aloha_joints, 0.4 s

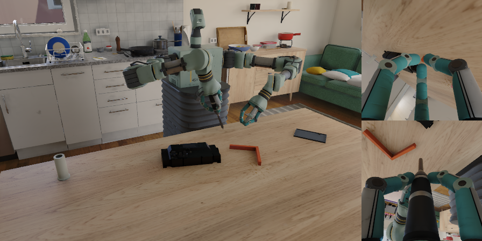R joints 95 42 -76 104 -104 104 36, 476 -130 211, -3 37 -93, -100 8 6, 24, tips 0 -21 145, 17 9 145, -17 8 145. L joints 89 47 -98 116 -90 54 127, 439 66 89, -1 -64 -77, 14 76 -64, 7, tips 0 12 147, 10 -6 147, -10 -6 146. Torso joints 257. Base. Camera 1375 -708 625, -83 38 -41, 42 91 -1
[1.549, 0.818, -1.710, 2.016, -1.566, 0.942, 2.225, 0.05, 0.000, 0.012, 0.147, 0.010, -0.006, 0.147, -0.010, -0.006, 0.146, 1.656, 0.742, -1.331, 1.807, -1.816, 1.823, 0.628, 0.17, 0.000, -0.021, 0.145, 0.017, 0.009, 0.145, -0.017, 0.008, 0.145, 0.257, 0.000, 0.000, 0.000]

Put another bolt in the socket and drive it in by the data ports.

[1.409, 0.643, -1.538, 1.851, -1.411, 0.834, 1.722, 0.14, 0.000, 0.019, 0.147, 0.016, -0.010, 0.147, -0.017, -0.010, 0.146, 1.795, 0.816, -1.520, 1.658, -1.928, 2.026, 0.503, 0.06, 0.002, 0.002, 0.132, -0.008, -0.010, 0.126, 0.002, -0.006, 0.132, 0.257, 0.000, 0.000, 0.000]
